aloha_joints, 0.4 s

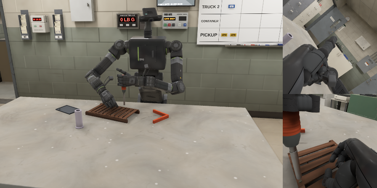R joints 39 38 -38 89 79 -45 3, 550 -127 49, -4 57 -82, 90 37 21, 6, tips 17 31 107, 18 62 108, 6 43 74, -10 40 66, -21 39 60. L joints 37 5 -36 90 98 -40 25, 462 -150 238, -42 -90 8, -90 41 -10, 0, tips 68 -94 80, 22 -38 70, 5 -32 59, -11 -31 59, -28 -41 71. Torso joints 249. Base. Camera 1976 270 618, -94 -16 -31, -16 99 -1
[0.642, 0.095, -0.627, 1.571, 1.708, -0.701, 0.430, 0.00, 0.068, -0.094, 0.080, 0.022, -0.038, 0.070, 0.005, -0.032, 0.059, -0.011, -0.031, 0.059, -0.028, -0.041, 0.071, 0.682, 0.669, -0.663, 1.549, 1.384, -0.789, 0.046, 0.07, 0.017, 0.031, 0.107, 0.018, 0.062, 0.108, 0.006, 0.043, 0.074, -0.010, 0.040, 0.066, -0.021, 0.039, 0.060, 0.249, 0.000, 0.000, 0.000]

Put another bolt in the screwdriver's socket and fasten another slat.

[0.703, 0.143, -0.686, 1.604, 1.725, -0.642, 0.498, 0.00, 0.065, -0.095, 0.080, 0.023, -0.041, 0.064, 0.005, -0.035, 0.055, -0.011, -0.033, 0.055, -0.028, -0.041, 0.069, 0.698, 0.678, -0.664, 1.562, 1.373, -0.808, 0.079, 0.07, 0.018, 0.032, 0.107, 0.017, 0.062, 0.108, 0.006, 0.043, 0.073, -0.010, 0.040, 0.066, -0.021, 0.039, 0.060, 0.248, 0.000, 0.000, 0.000]
